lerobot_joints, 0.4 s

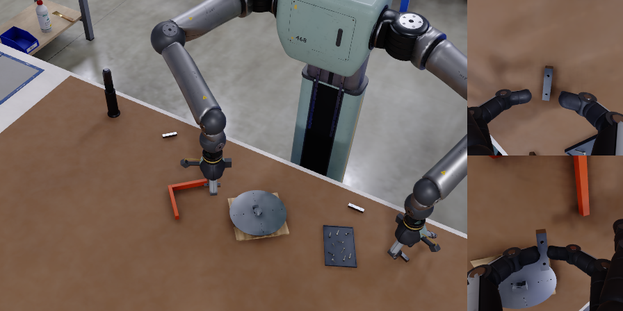R joints 87 26 -112 92 -72 -1 -59, 500 -153 89, -8 -6 -99, -82 -56 10, 7, tips 0 -15 129, 23 87 141, 0 9 131, -23 94 137. L joints 83 70 -120 101 -59 -9 -86, 384 455 32, -8 4 -100, 90 -43 -10, 31, tips 0 25 129, 23 -103 129, 0 -23 131, -23 -102 129. Torso joints 787. Base. Camera 1501 451 1477, -60 -32 -73, -49 87 2
{"right_j1.pos": 86.9, "right_j2.pos": 25.7, "right_j3.pos": -112.0, "right_j4.pos": 91.6, "right_j5.pos": -71.7, "right_j6.pos": -0.6, "right_j7.pos": -58.6, "right_grip.pos": 5, "right_thumb_x.pos": 0.0, "right_thumb_y.pos": -15.1, "right_thumb_z.pos": 128.9, "right_index_x.pos": 23.0, "right_index_y.pos": 87.1, "right_index_z.pos": 140.7, "right_middle_x.pos": 0.0, "right_middle_y.pos": 9.3, "right_middle_z.pos": 130.7, "right_ring_x.pos": -23.0, "right_ring_y.pos": 93.6, "right_ring_z.pos": 136.8, "left_j1.pos": 83.3, "left_j2.pos": 70.3, "left_j3.pos": -120.4, "left_j4.pos": 101.0, "left_j5.pos": -59.5, "left_j6.pos": -8.8, "left_j7.pos": -86.1, "left_grip.pos": 24, "left_thumb_x.pos": 0.0, "left_thumb_y.pos": 25.0, "left_thumb_z.pos": 128.8, "left_index_x.pos": 23.0, "left_index_y.pos": -102.6, "left_index_z.pos": 128.9, "left_middle_x.pos": 0.0, "left_middle_y.pos": -23.4, "left_middle_z.pos": 130.8, "left_ring_x.pos": -23.0, "left_ring_y.pos": -102.2, "left_ring_z.pos": 129.3, "t1.pos": 787.3, "forward.pos": 0.0, "left.pos": 0.0, "turn_left.pos": 0.0}

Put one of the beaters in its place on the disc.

{"right_j1.pos": 86.2, "right_j2.pos": 13.1, "right_j3.pos": -111.9, "right_j4.pos": 82.2, "right_j5.pos": -71.7, "right_j6.pos": 2.2, "right_j7.pos": -58.1, "right_grip.pos": 0, "right_thumb_x.pos": 0.0, "right_thumb_y.pos": -13.5, "right_thumb_z.pos": 127.9, "right_index_x.pos": 23.0, "right_index_y.pos": 87.0, "right_index_z.pos": 140.8, "right_middle_x.pos": 0.0, "right_middle_y.pos": 5.0, "right_middle_z.pos": 128.5, "right_ring_x.pos": -23.0, "right_ring_y.pos": 94.2, "right_ring_z.pos": 136.3, "left_j1.pos": 83.2, "left_j2.pos": 70.3, "left_j3.pos": -120.4, "left_j4.pos": 101.0, "left_j5.pos": -59.5, "left_j6.pos": -8.8, "left_j7.pos": -86.0, "left_grip.pos": 24, "left_thumb_x.pos": 0.0, "left_thumb_y.pos": 24.8, "left_thumb_z.pos": 128.4, "left_index_x.pos": 23.0, "left_index_y.pos": -102.7, "left_index_z.pos": 128.8, "left_middle_x.pos": 0.0, "left_middle_y.pos": -23.3, "left_middle_z.pos": 130.9, "left_ring_x.pos": -23.0, "left_ring_y.pos": -102.0, "left_ring_z.pos": 129.7, "t1.pos": 787.6, "forward.pos": 0.0, "left.pos": 0.0, "turn_left.pos": 0.0}
